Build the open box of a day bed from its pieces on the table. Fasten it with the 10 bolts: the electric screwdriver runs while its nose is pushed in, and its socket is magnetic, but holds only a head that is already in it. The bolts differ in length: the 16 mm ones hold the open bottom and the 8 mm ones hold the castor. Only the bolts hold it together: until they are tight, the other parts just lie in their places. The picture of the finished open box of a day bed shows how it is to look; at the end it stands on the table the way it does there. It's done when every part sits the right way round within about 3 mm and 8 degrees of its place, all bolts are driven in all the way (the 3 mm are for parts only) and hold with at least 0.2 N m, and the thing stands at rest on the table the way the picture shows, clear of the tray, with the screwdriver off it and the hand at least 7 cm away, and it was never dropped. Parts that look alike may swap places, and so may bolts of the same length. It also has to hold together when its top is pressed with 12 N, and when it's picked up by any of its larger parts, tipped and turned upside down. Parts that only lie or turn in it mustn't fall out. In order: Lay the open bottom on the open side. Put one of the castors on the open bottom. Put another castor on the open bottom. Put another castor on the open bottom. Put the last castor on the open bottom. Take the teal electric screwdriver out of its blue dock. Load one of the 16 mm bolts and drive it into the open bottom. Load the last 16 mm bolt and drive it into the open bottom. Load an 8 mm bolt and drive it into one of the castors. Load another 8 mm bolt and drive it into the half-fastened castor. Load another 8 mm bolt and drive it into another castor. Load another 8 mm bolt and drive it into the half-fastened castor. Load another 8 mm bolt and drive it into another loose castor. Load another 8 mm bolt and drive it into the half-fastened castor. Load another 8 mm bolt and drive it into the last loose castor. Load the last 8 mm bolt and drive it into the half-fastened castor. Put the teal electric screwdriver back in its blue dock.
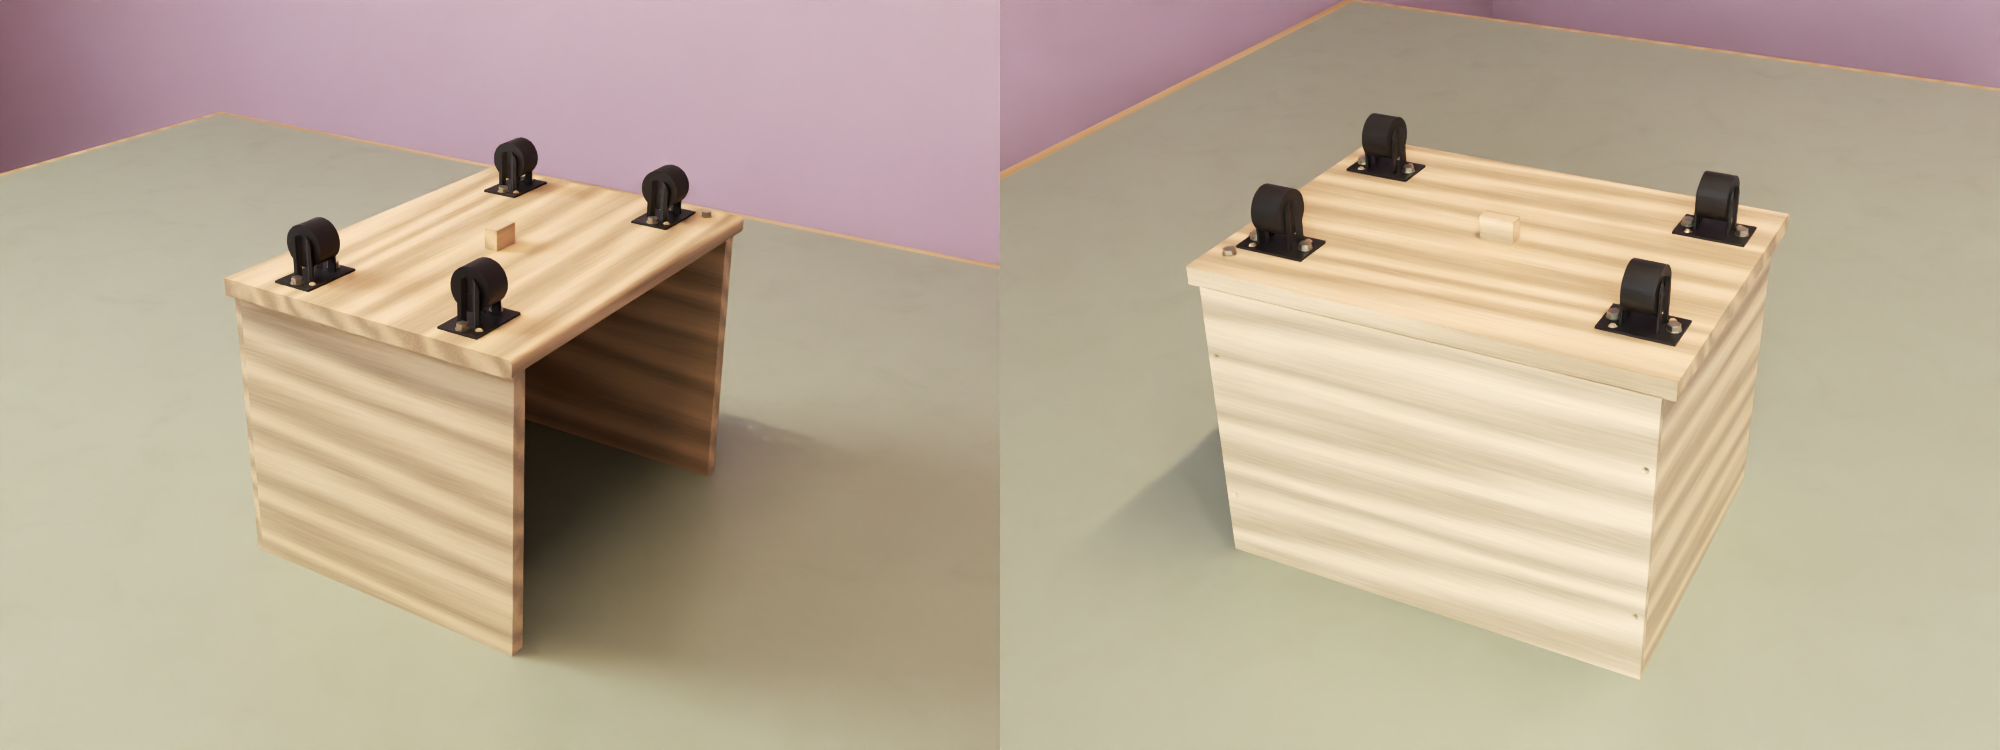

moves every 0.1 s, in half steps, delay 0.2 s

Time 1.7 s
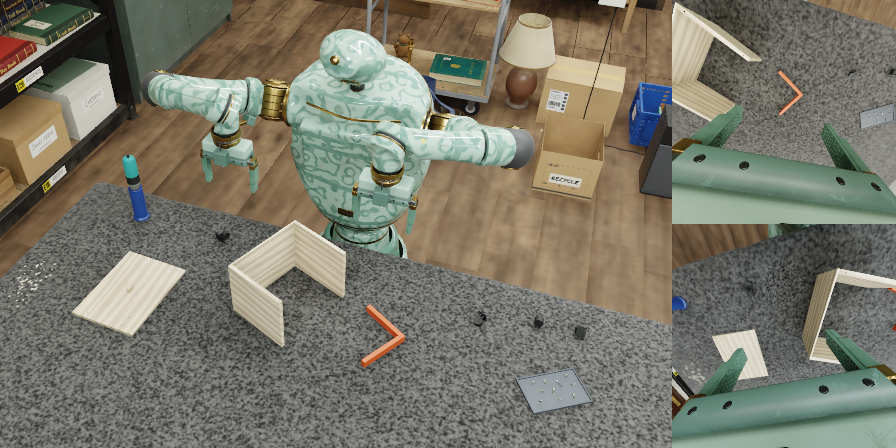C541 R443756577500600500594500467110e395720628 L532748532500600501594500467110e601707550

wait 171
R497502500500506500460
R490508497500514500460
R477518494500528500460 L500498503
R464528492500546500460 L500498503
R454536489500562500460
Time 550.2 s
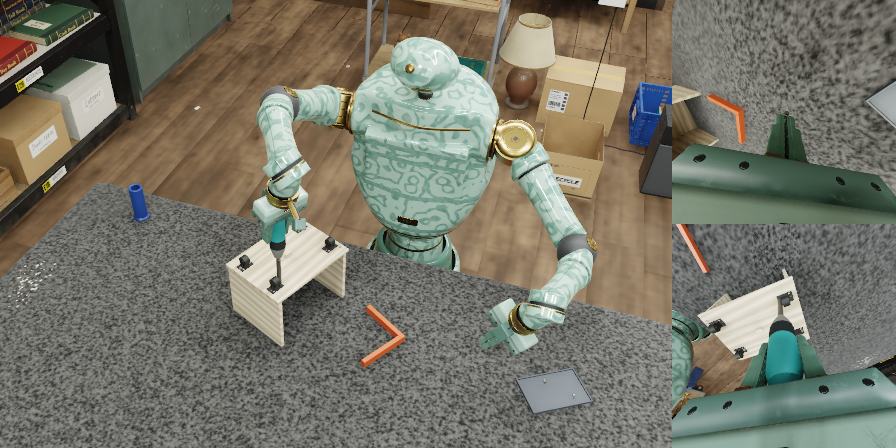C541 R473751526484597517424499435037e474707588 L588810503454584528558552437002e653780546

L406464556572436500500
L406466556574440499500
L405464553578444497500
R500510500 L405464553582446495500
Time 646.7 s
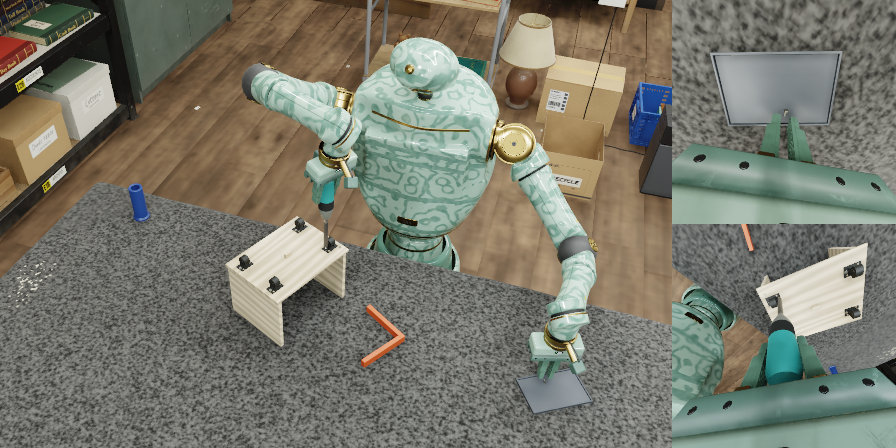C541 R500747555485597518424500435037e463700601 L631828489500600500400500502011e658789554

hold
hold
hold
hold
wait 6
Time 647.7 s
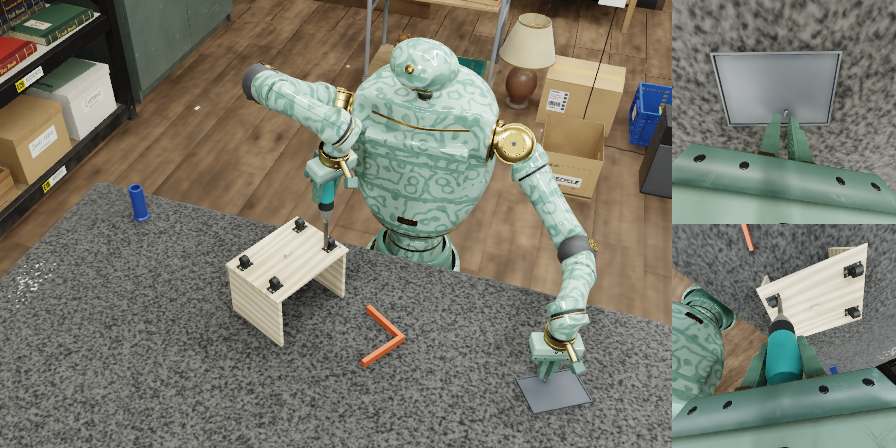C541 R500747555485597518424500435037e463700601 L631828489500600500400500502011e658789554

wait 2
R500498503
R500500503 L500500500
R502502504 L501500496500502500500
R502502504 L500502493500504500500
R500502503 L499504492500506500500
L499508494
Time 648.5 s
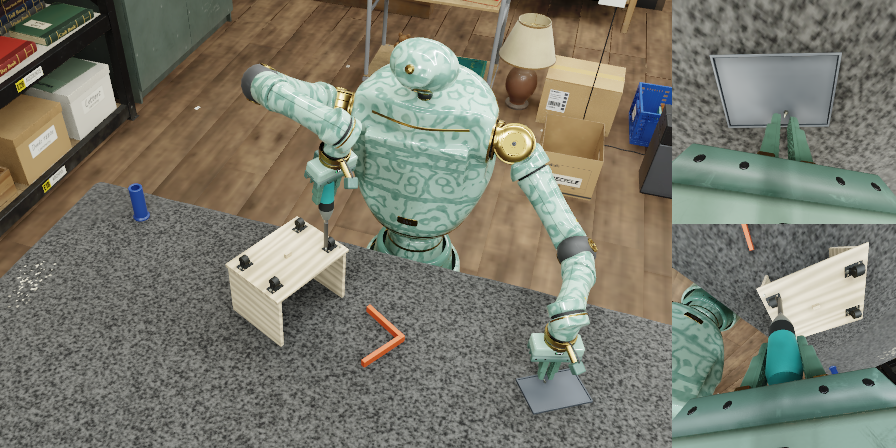C541 R500748555484597518424500435037e462700601 L631828488500600500400500503011e657789554

R500500500 L501508496
R502498501 L501506498
R503498502 L500502500500500500496
R503498507
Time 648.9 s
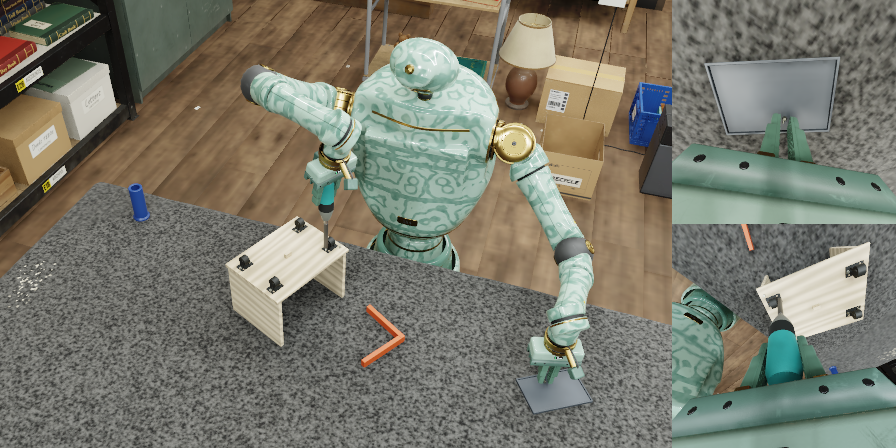C541 R500748555485597518424500435037e462701601 L631830487500600500400500505011e655789553

R500498507 L500500500
R496498505 L501500498
R496498499503500500500 L502500497
R498498496 L502500494
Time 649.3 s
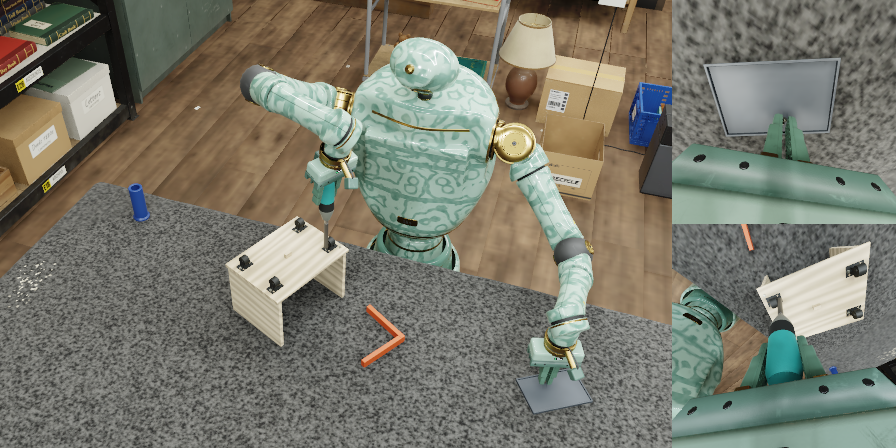C541 R500749556485597517424499435037e461701601 L631830487500600500400500505007e655789553

R502498497 L501500491
R506500499 L500500493
R506500502 L501500496498500499503
R502498504
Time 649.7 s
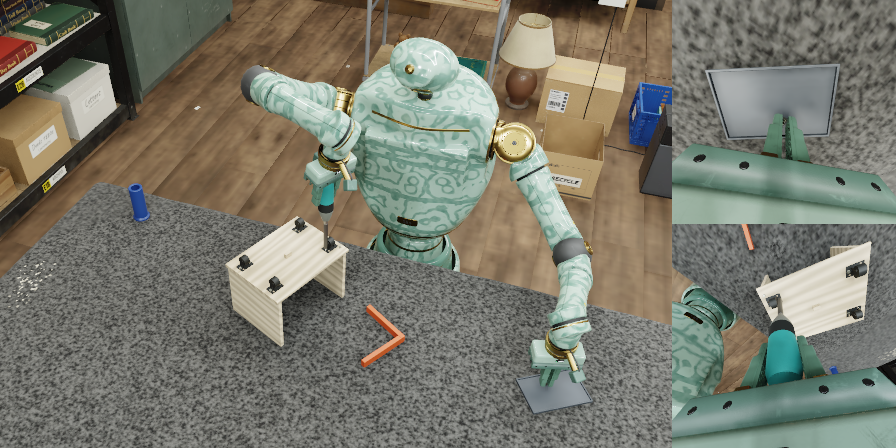C541 R500749555484597518424500435037e462701601 L631830485499600500400499505007e654789552

R499498504 L502498501
L502492501
L502490504
L501488508
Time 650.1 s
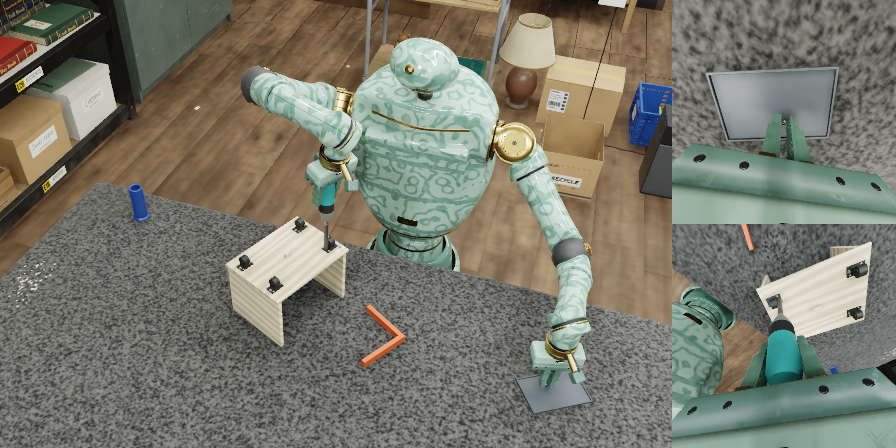C541 R500749556484597518424500435037e462701601 L631830485500600500400500505010e654789552

L501490513
L501494513
L501496508
hold
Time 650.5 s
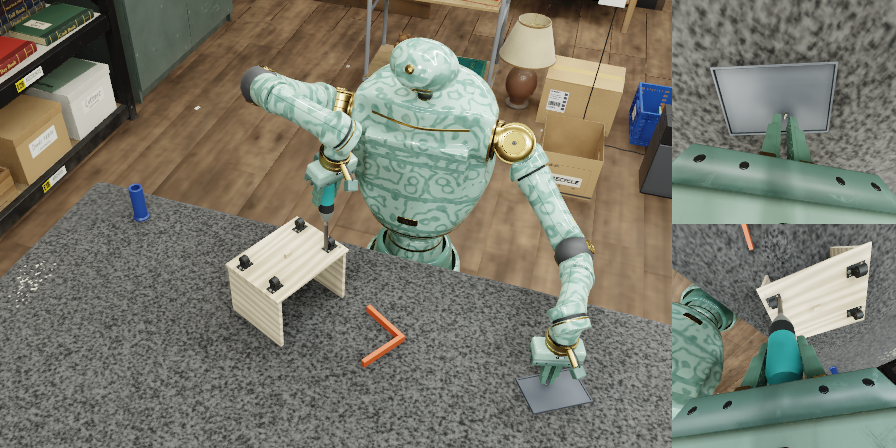C541 R500749555484597518424500435037e462701601 L631828487500600500400500505010e656788553

L500498503
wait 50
R500500503 L500502500
R500504503 L499504502
R500508503 L499508502500502500500
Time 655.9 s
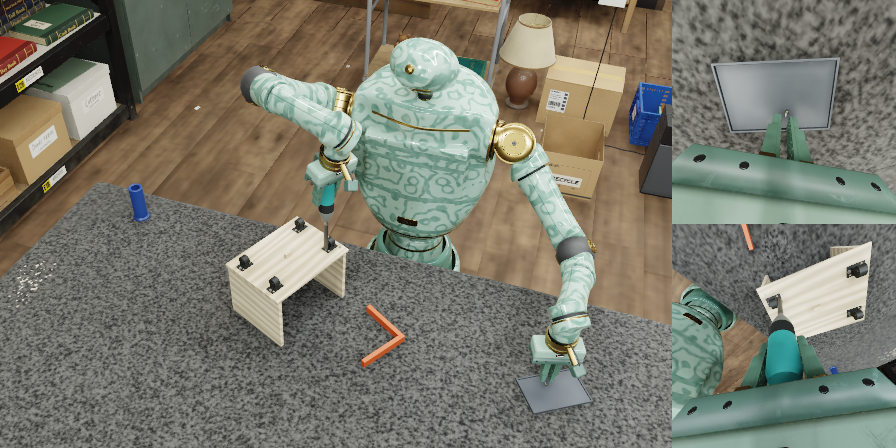C541 R500749555484597518424500435037e462701601 L631828487500600500400500505010e656788553

R500512503 L500510503
R502514501 L500510503500502500500
R500512500 L500506500
R499510502 L500504500
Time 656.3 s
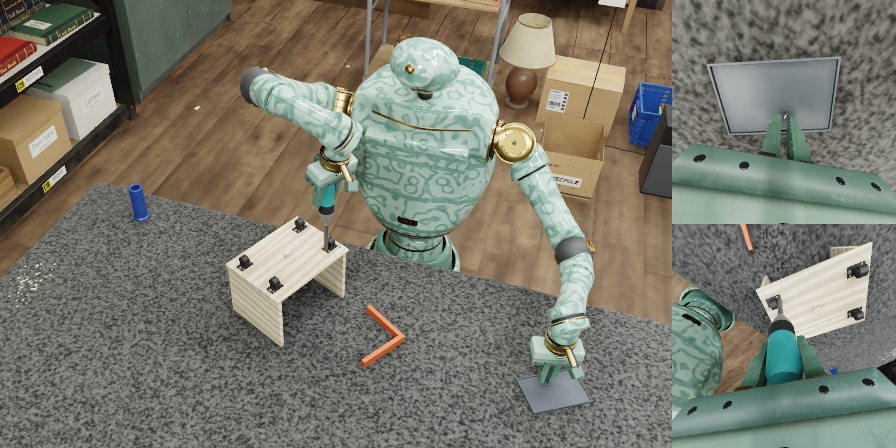C541 R500751556484597517424499435037e461702600 L631830487500600500400500506010e656789554

L500500500500500500490
hold
hold
hold
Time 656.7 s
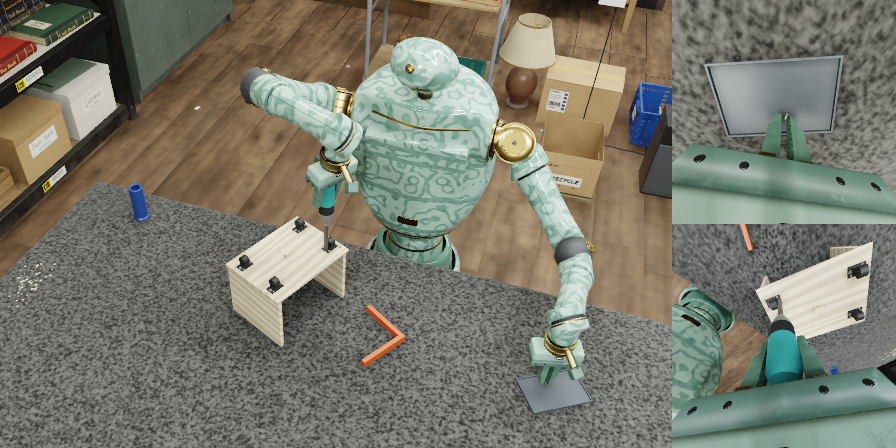C541 R500751556484597517424499435037e461702600 L631831487500600500400500506009e656790554

hold
hold
hold
hold
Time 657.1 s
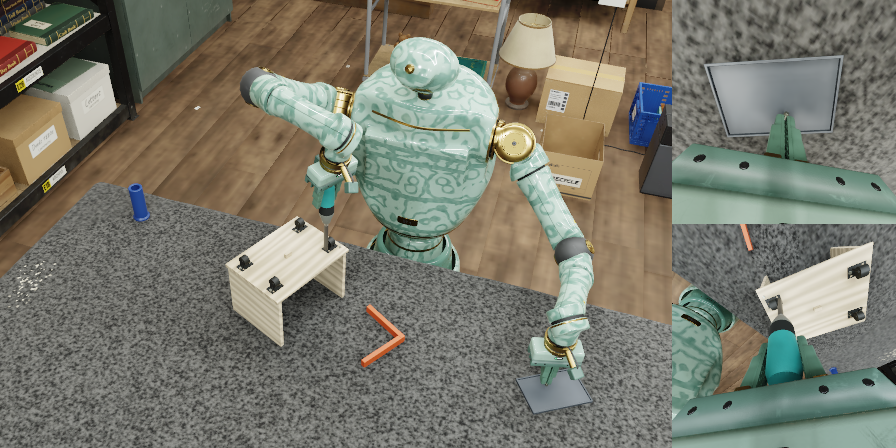C541 R500751556484597517424499435037e461702600 L631831487500600500400500506002e656790554

hold
hold
hold
hold
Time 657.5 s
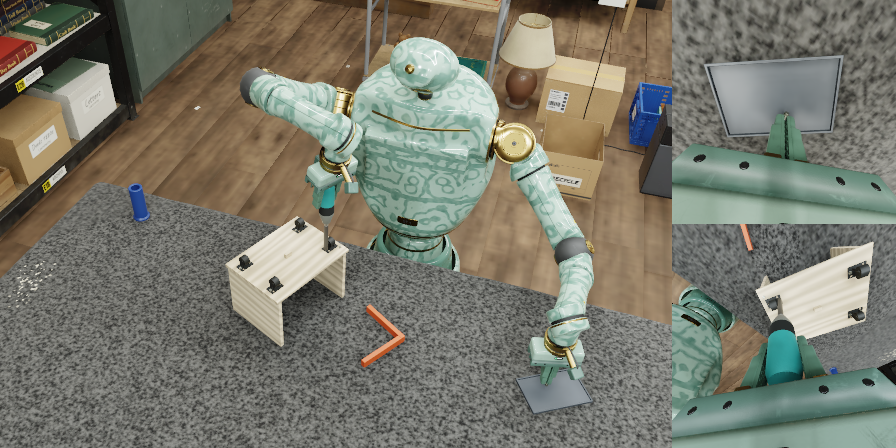C541 R500751556484597517424499435037e461702600 L631831487500600500400500506002e656790554

R499508502
hold
hold
R502508501
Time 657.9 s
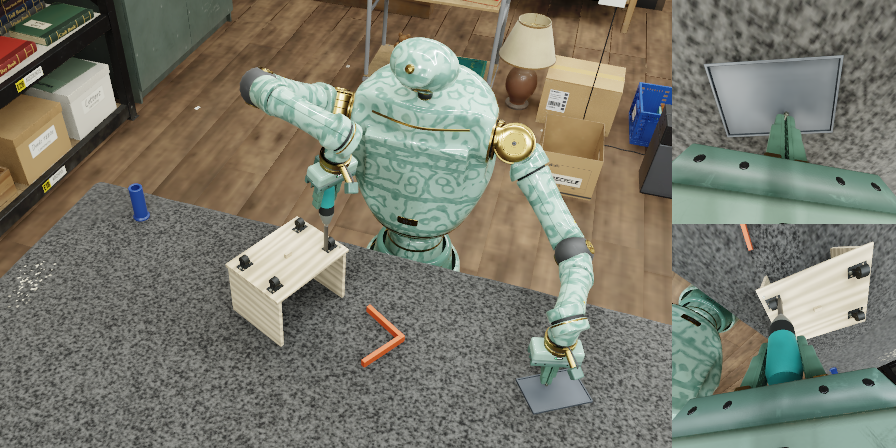C541 R500751556484597517424499435037e461702600 L631831487500600500400500506002e656790554

hold
R500510503
hold
hold
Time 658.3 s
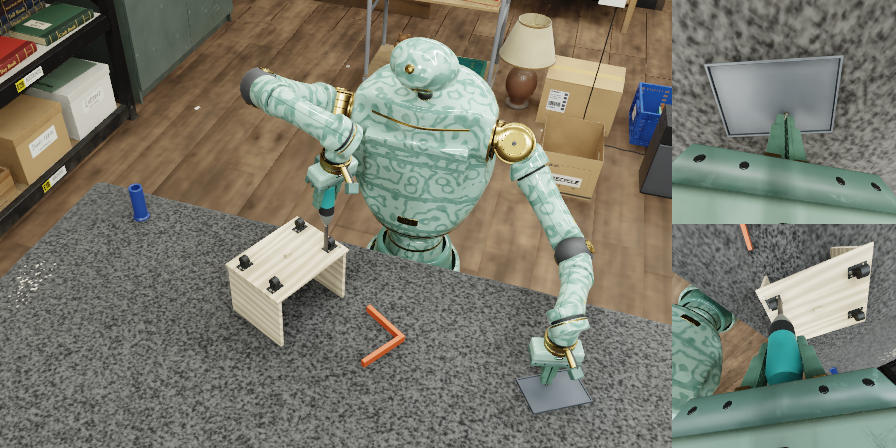C541 R500751556484597518424499435037e461702600 L631831487500600500400500506002e656789554

hold
hold
hold
hold
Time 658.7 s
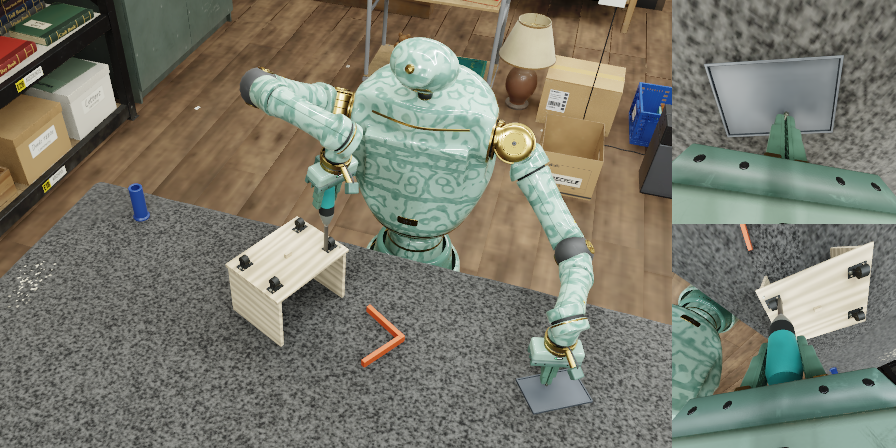C541 R500751556484597517424499435037e461702600 L631831487500600500400500506002e656790554

hold
hold
R499508502
hold
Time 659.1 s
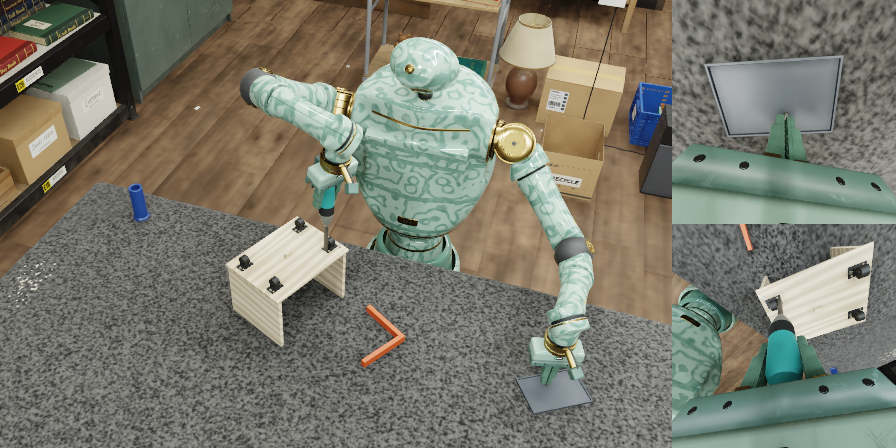C541 R500751556484597517424499435037e461702600 L631831487500600500400500506002e656790554

hold
hold
hold
R500510500
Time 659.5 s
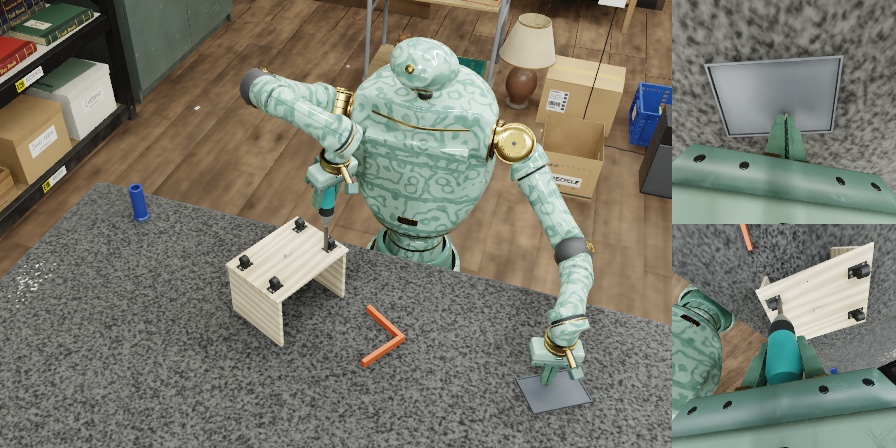C541 R500751556484597517424499435037e461702600 L631831487500600500400500506002e656790554

hold
hold
hold
hold
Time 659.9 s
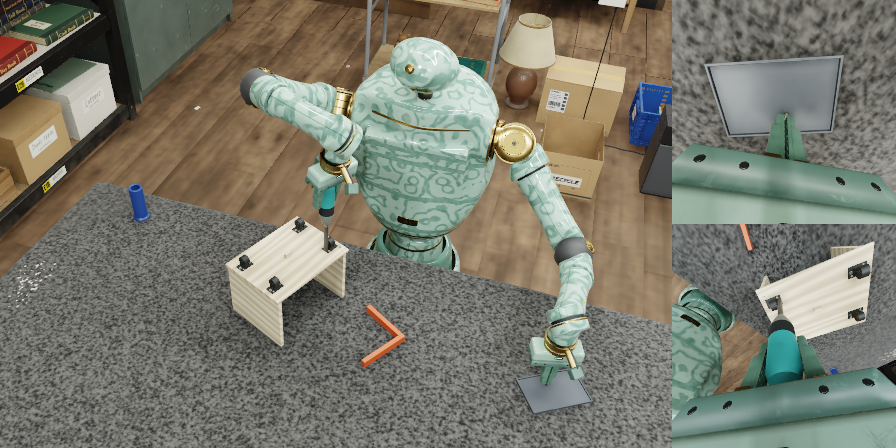C541 R500751556484597518424499435037e461702600 L631831487500600500400500506002e656790554

hold
R499512502
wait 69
R499504502
R498464499 L498494499
R497426498 L497486500
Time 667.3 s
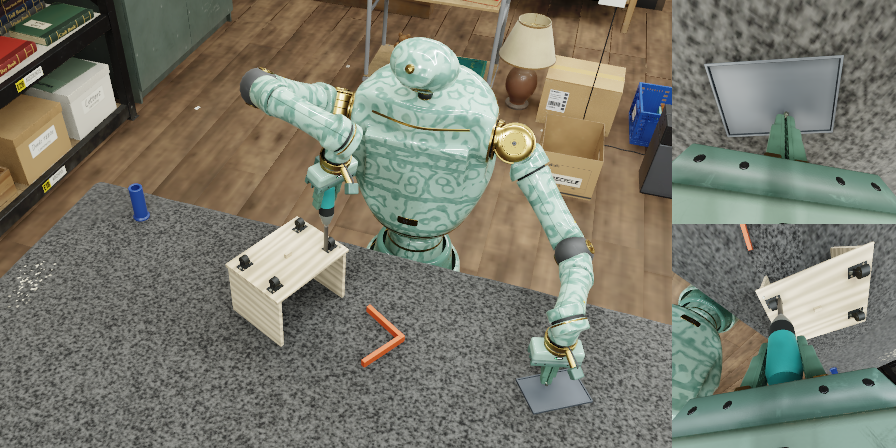C541 R500751556484597518424499435037e461702600 L631831487500600500400500506002e656790554

R502430497500498500500 L491474506500492503500
R510458497499494502500 L482464512504478505500
R522480486499482502500 L464462519509458511500
R538484475500470500500 L449466527516440516500
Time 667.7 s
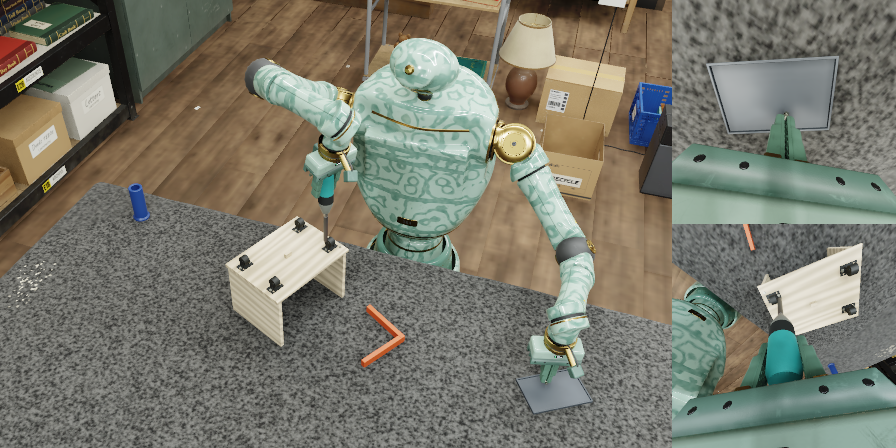C541 R500740555484597518424500434037e466695602 L630827488499600500400499502002e657787553

R560488464500456500500 L437470533522422518500
R573492457498446499500 L427474536527410517500e504478491
R575496453498442499500 L423474538533406516500
R573500454498444499500 L419474540536406516500
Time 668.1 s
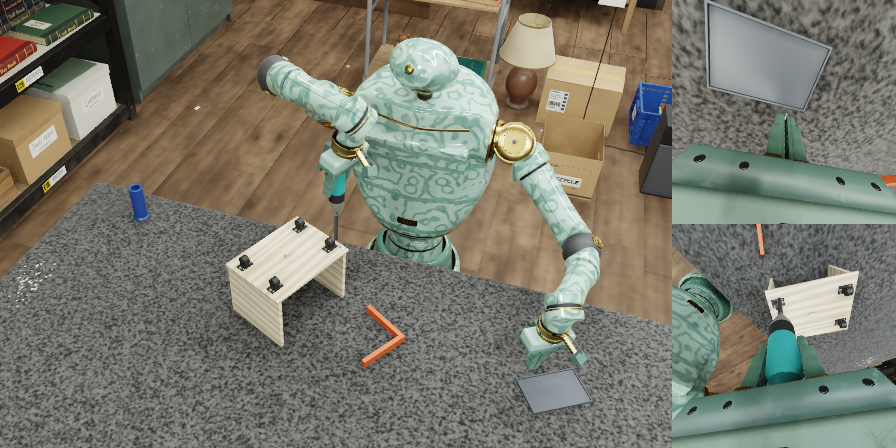C541 R509738549480597514443500418037e478693597 L619820494487599508411492455002e659782550

R562504461500452500500 L421474542541408512500
R550506472500464500500 L422472540545410510500
R530506482498480499500 L420472539550412506500e494494491
R514506491498490499500 L420472539554412504500
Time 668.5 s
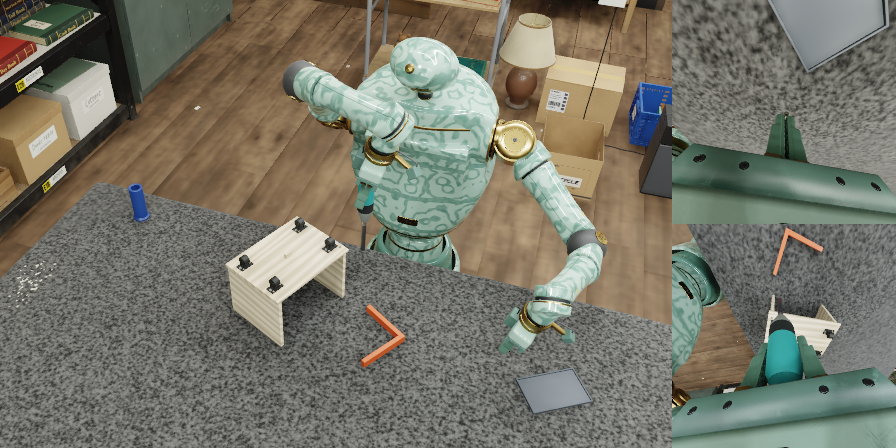C541 R523738540476597506477501403037e491693591 L602815502469593519459504409002e660778549

R505504496 L420474539558416502500
L422472537559418500500
L423472538563422498500
R499498502 L422470540568426497500
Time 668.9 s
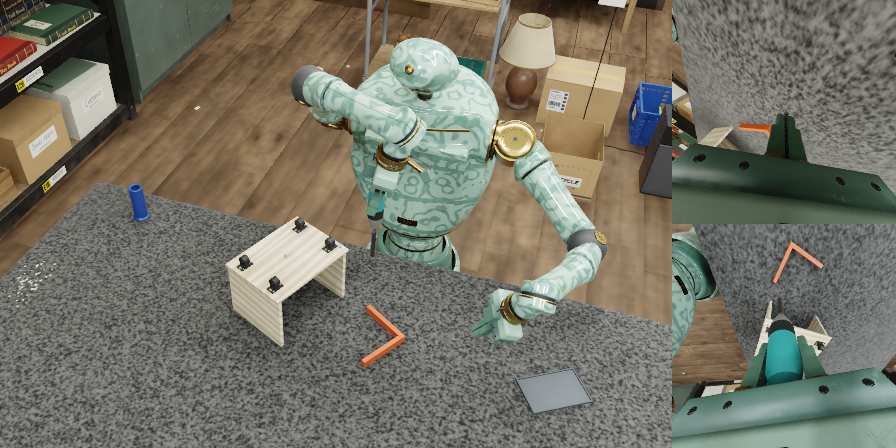C541 R527740538476597504484500401037e492694589 L585810510452583528518541410002e659777547

L422470537571430494500
L423470536575432492500
L424468537576436490500
L430470536573444491500
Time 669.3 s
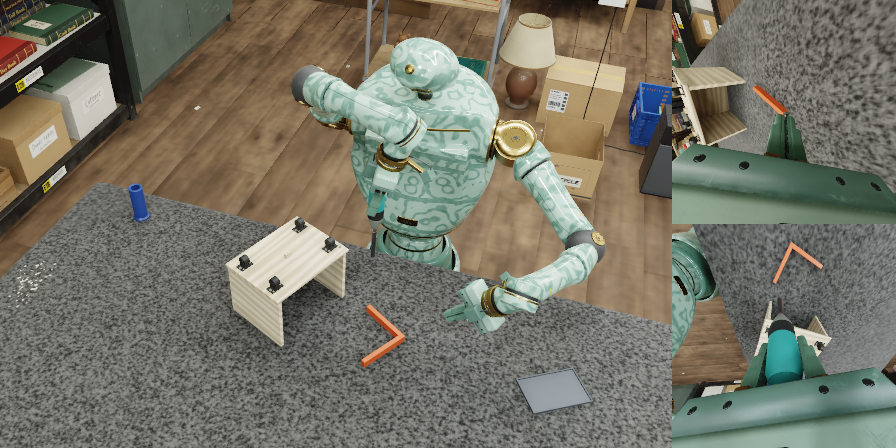C541 R526740538476597504484500401037e492694589 L569804517438569537557572461002e656776545

L456480523548466495500e486510499
L483492510
L497498500503496500500
L499500502
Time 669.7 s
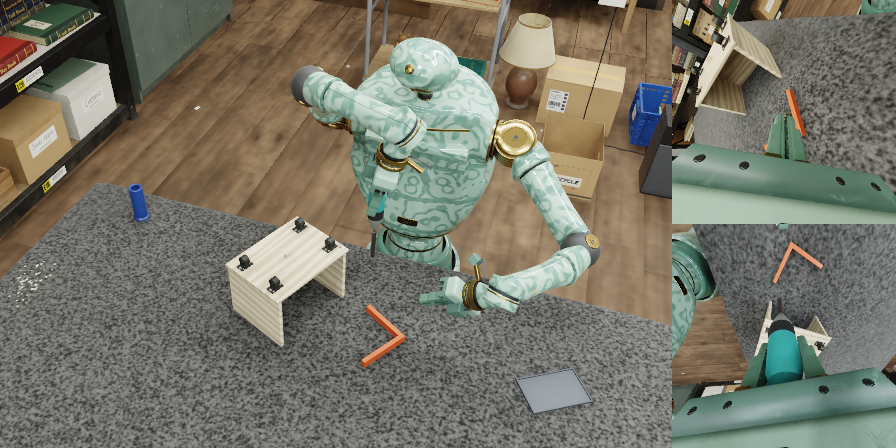C541 R526740538476597504484500401037e492694589 L557799523429556542566574513002e654778545

L499500502500500500500
hold
hold
hold
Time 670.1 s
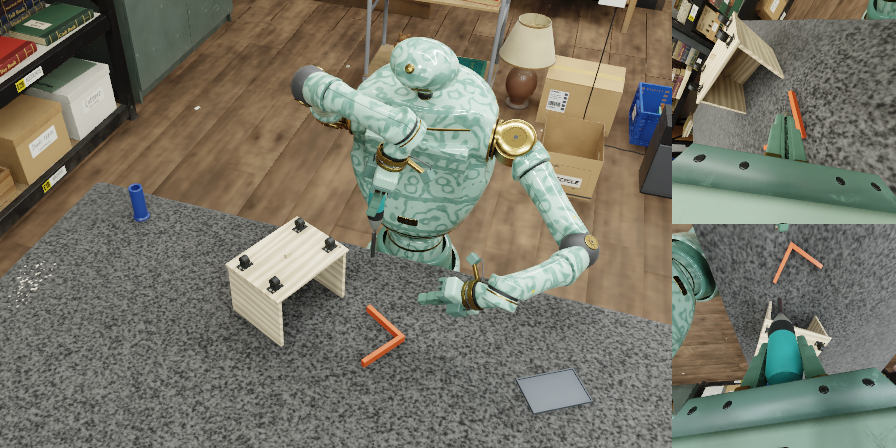C541 R526740538476597504484500401037e492694589 L557799523428556541566574514002e654778545

L495496504506498499500
L471486516533480495500
R502498501497500500500 L442476530565462488500
L429470537583456484500
R500496503500500500500 L426468538589458483500
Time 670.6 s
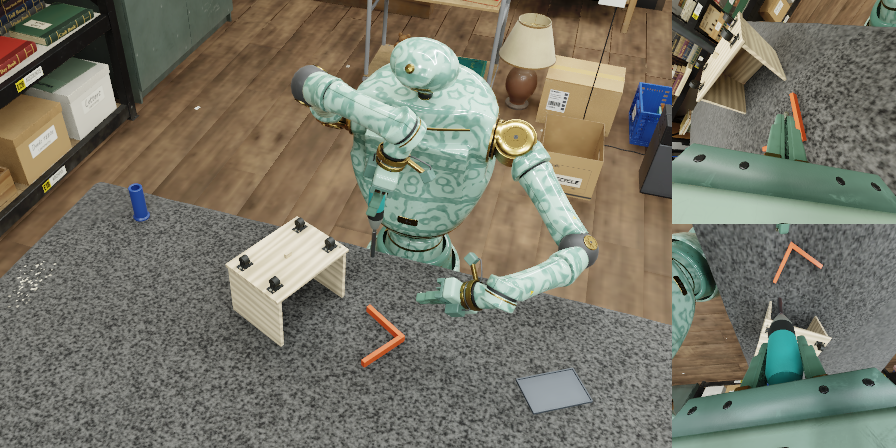C541 R526740538476597504484500401037e492694589 L553797525426551544566568531002e651778544

L430468536586464483500
L437468533577472486500
L446468530560480489500
L457470526540486492500
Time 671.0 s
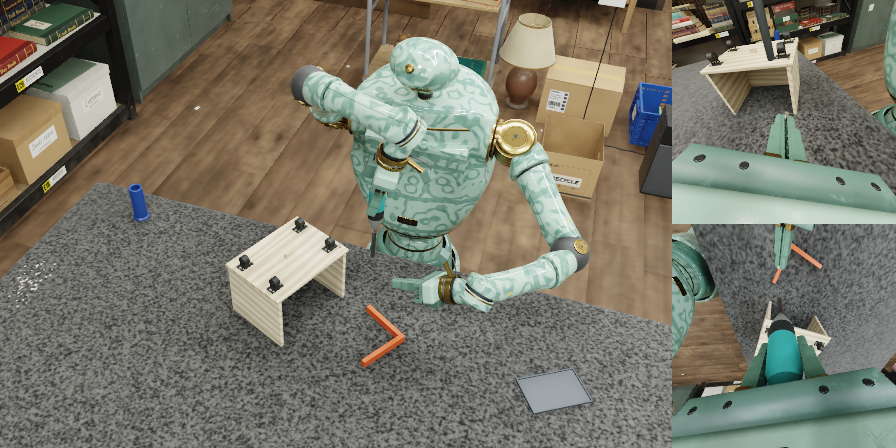C541 R527740538476597504484500401037e492694589 L538791532418532548556524579002e645779542

L470476518521492495500
L483484510
L494492505502500501500
hold
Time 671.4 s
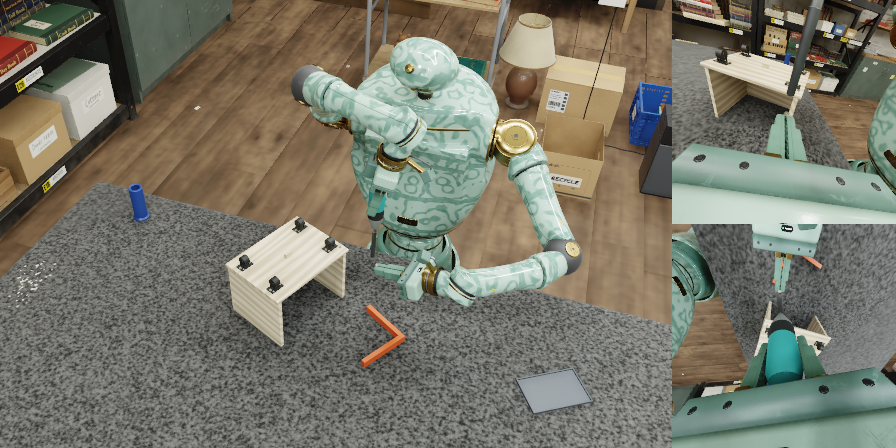C541 R527740538476597504484500401037e492694589 L530786537416524548549500587002e642779540

hold
hold
hold
hold
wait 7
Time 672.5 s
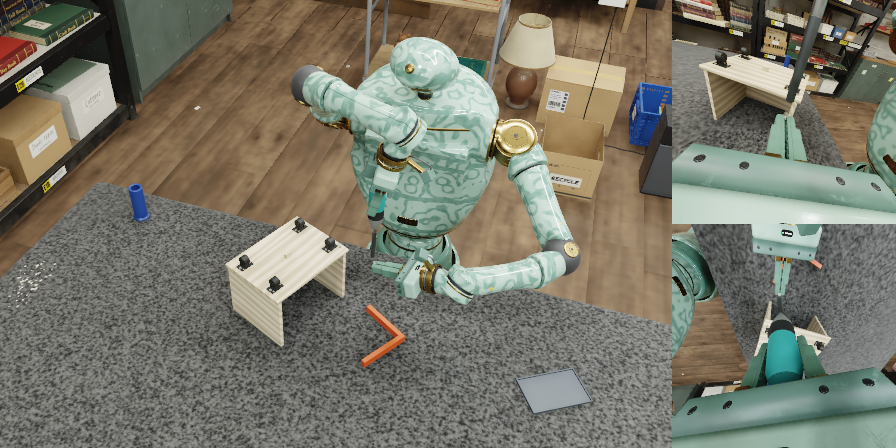C541 R527740538476597504484500401037e492694589 L529785537416524548549500587002e642779540

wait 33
R502500501
R506504499
R507508497
R506510499
R503508500
R502506501
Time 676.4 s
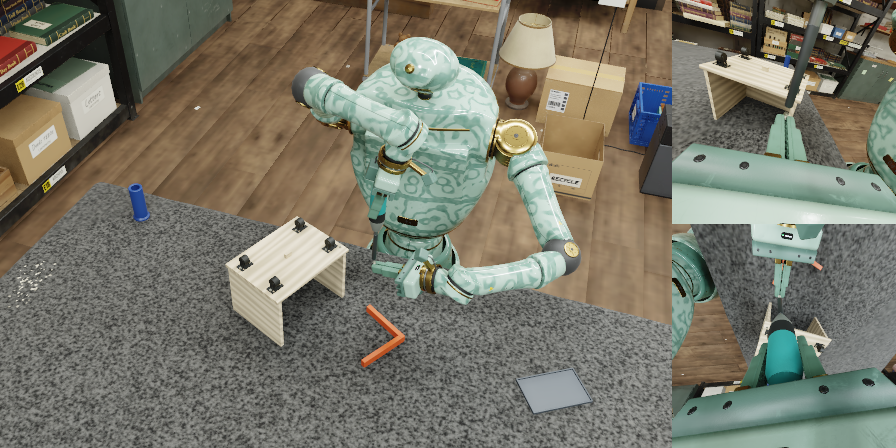C541 R528742537476597504484500401037e492695588 L529785537416524548549500587002e642779540

R502504501
R500502500
R500500500
R502500504
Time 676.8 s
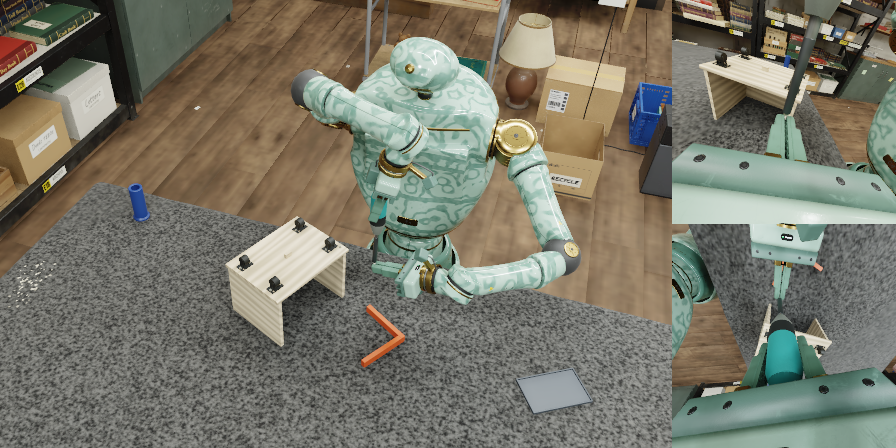C541 R528744537476597504484500401037e492696588 L529785537416524548549500587002e642779540

hold
R498498506
R496498502
R500498497
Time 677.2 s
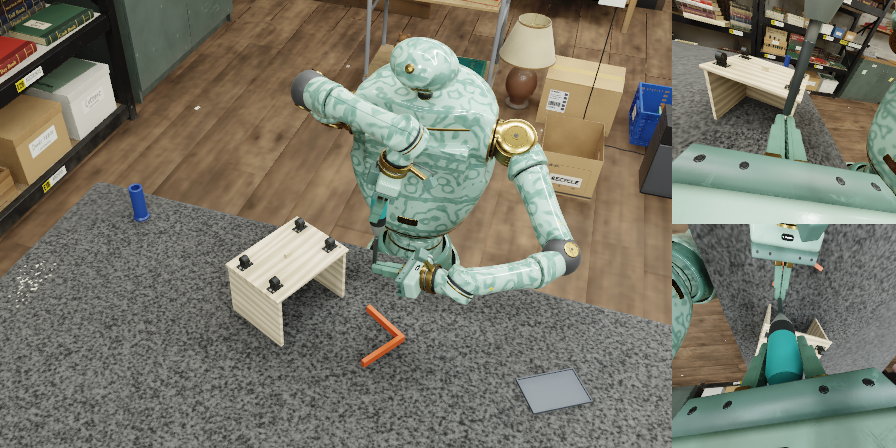C541 R528744537476597503484499401037e492696588 L529785537416524548549500587002e642779540

R504498498
R506498505 L502498501
R504496508497510500500
R498496506498528499500
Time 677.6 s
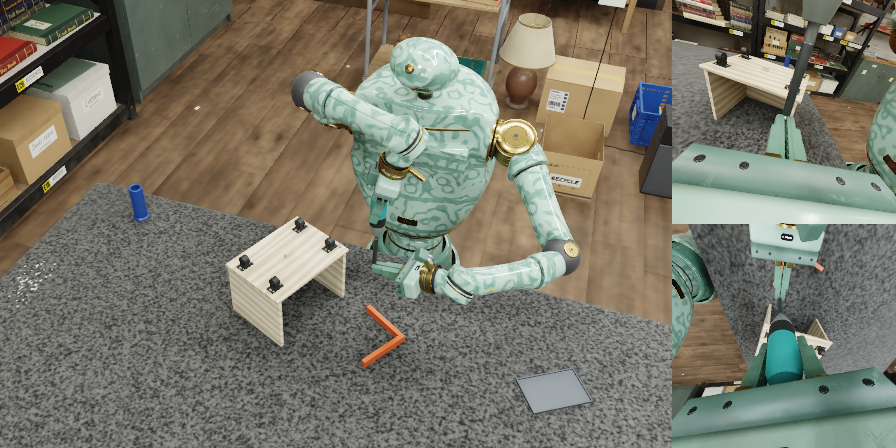C541 R528744537476597504484500401037e492696588 L529785537416524548549500587002e642779540

R498498503501544498500
R500498503501554498500
R504498505500562500500
R505498506500568500500
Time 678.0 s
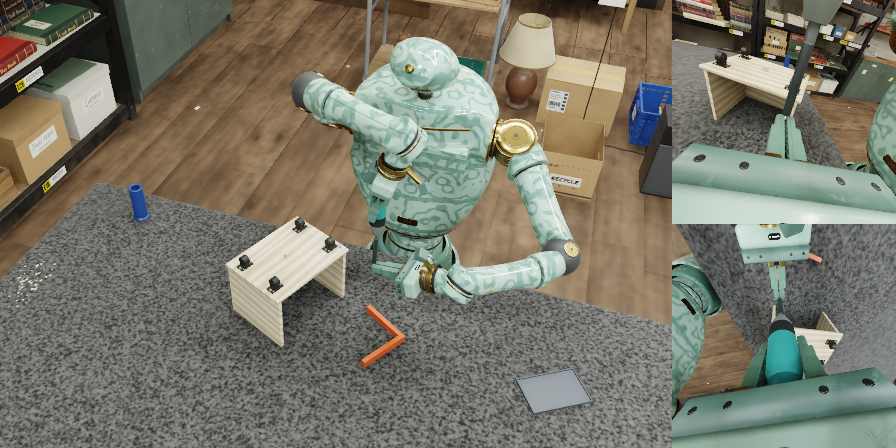C541 R528744538479597510457500410037e493697587 L529785537416524548549500587002e642779540

R505498506500570500500
R505498506500572500500
R505498506500572500500
R506498505500572500500
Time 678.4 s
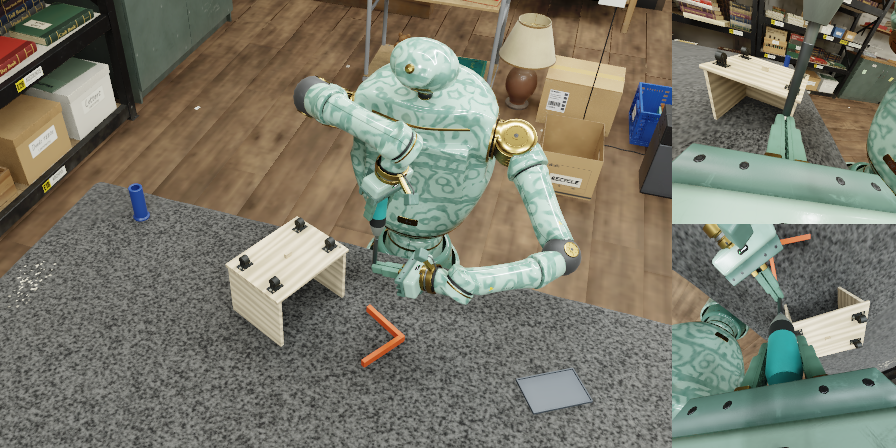C541 R529744538486597520418500443037e493699585 L529785537416524548550500587002e642779540

R506498505500568500500e480522490
R506498502500562500500
R503498502501554498500
R503498502501546498500
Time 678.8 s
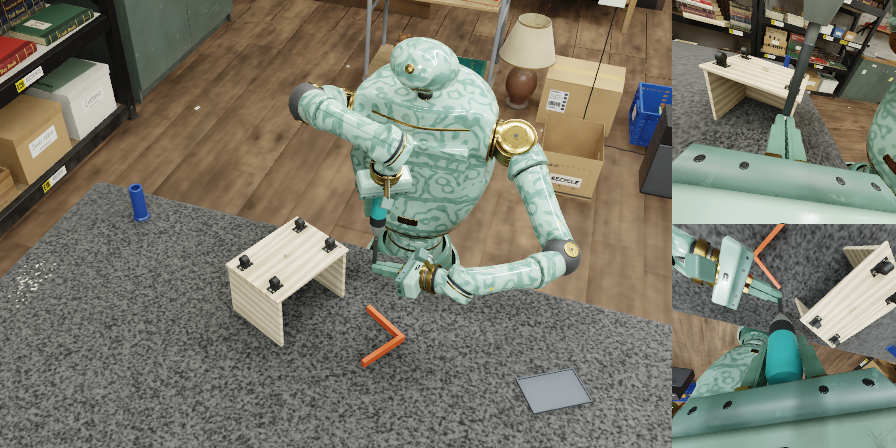C541 R530744539495597523401499483037e490702584 L529785537416524548550500587002e642779540

R503498502500532500500
R503498502500522500500
R503498502500512500500
hold
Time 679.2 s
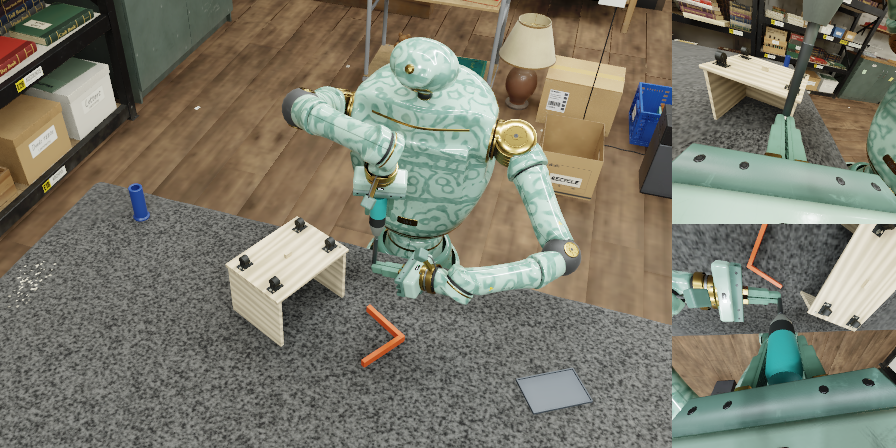C541 R531744539503597524401500515037e486705583 L529785537416524548550500587001e642779540

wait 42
R500496503
R500496503500496500500
R499496502500482500500
R499496502500466500500
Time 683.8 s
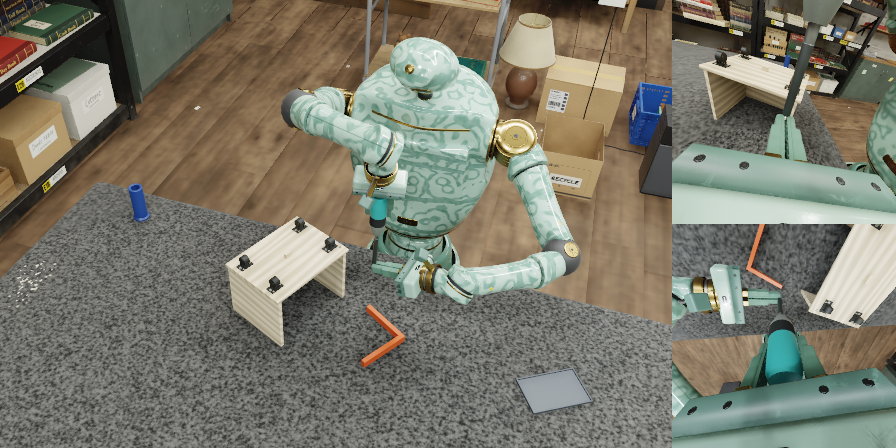C541 R531744539503597524401500516037e486705583 L529785537416524548550500587002e642779540

R499496502500458500500
R498496503500460500500
R499496502501476498500
R499496502
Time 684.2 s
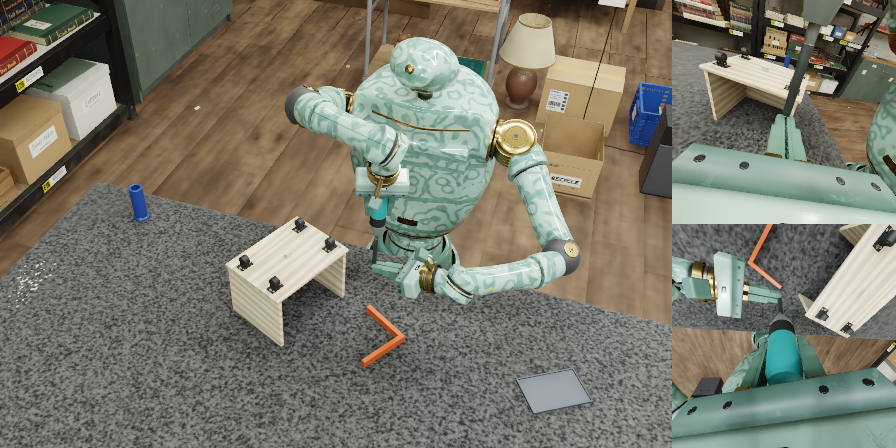C541 R530744539497597524400499492037e489703583 L529785537416524548550500587001e642779540

hold
hold
hold
R500496503500500500500
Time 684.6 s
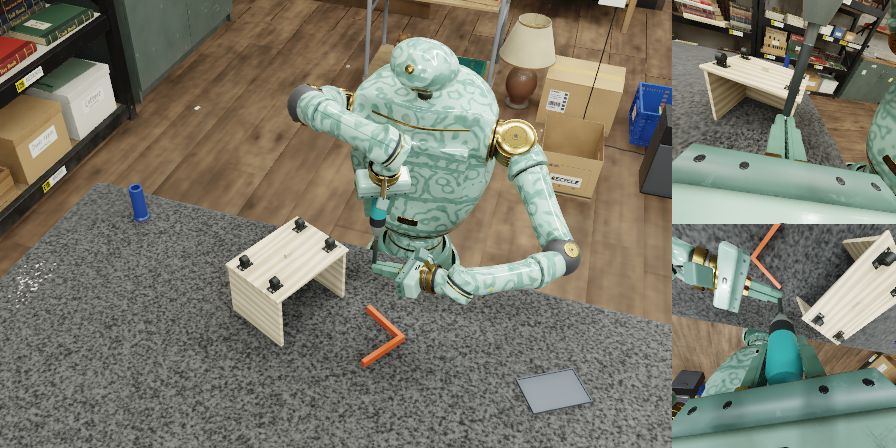C541 R530744539496597524401500485037e490703584 L529785537416524548550500587002e642779540

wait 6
L500500503500500500514
L500500503500500500509
hold
L500498500
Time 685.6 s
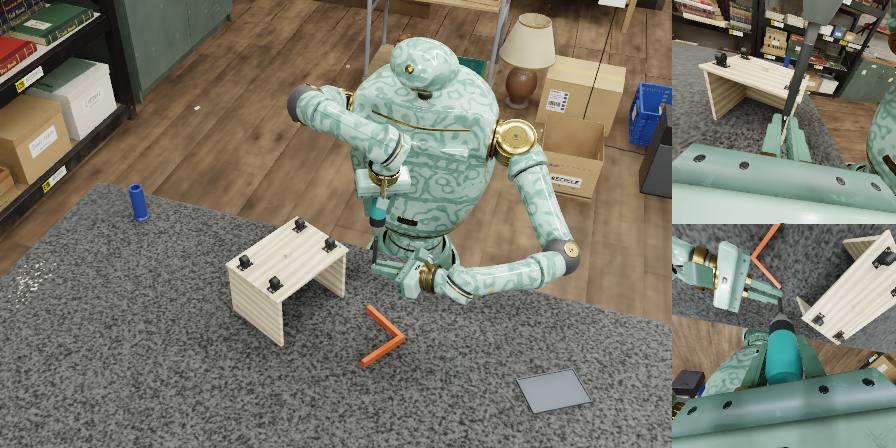C541 R530744539496597524401500485037e490703584 L529785537416523548550500587011e642779540

hold
R500492503
R499484504
R490476510500494500500 L506500499
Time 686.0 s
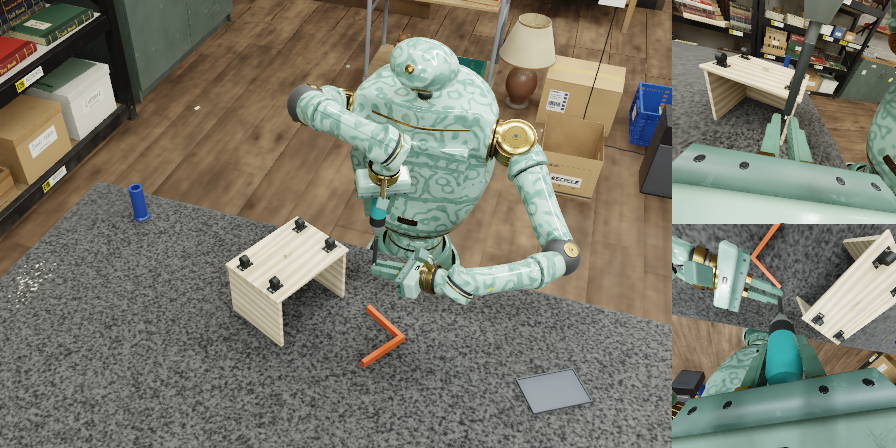C541 R530744539496597524401500485037e490702584 L529785537416523548550500587011e642779540

R478472521500486500500 L512500497498500499540
R462476536500476500500 L526500491493502500540
R445482552500466500500 L539498486483504503540
R436488562500456500500 L552494486468510504514
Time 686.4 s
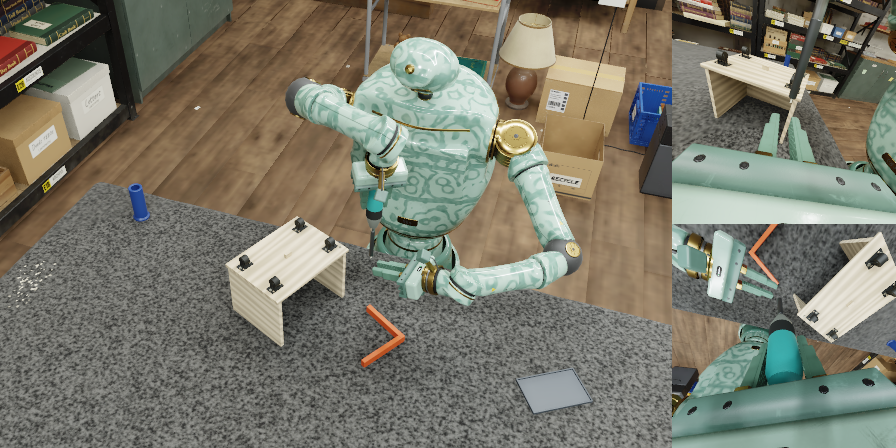C541 R525739543494597523403500475037e486699588 L532785535416525548550502587046e644779541

R429494567500452500500 L562486486452516505500
R434500564500456500500 L567480486439522506500
R444508554500462500500 L569478486434526507500
R459516537500472500500 L572476485430530504500
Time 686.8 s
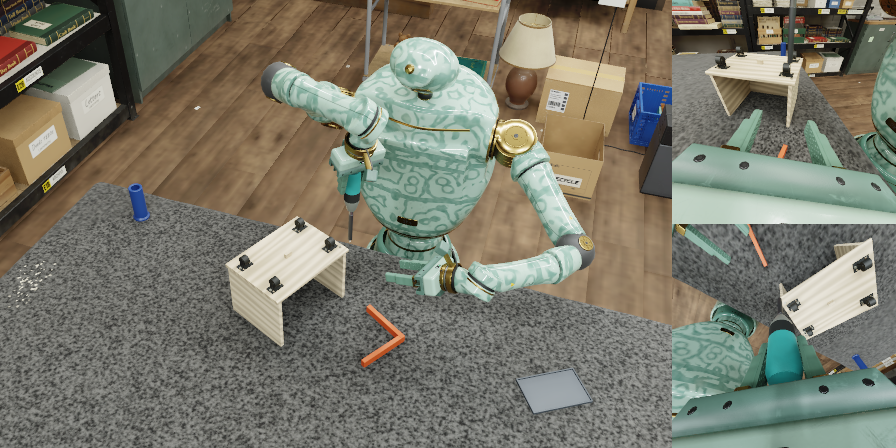C541 R511739556487597520416500446037e471695599 L544783532419537547558530576060e652774542

R475522521502484501500 L572476485430534504500
R489524509 L572476485433538504500
R495524504500498500500 L572476485436542503500
R497518500 L574474487437546502500
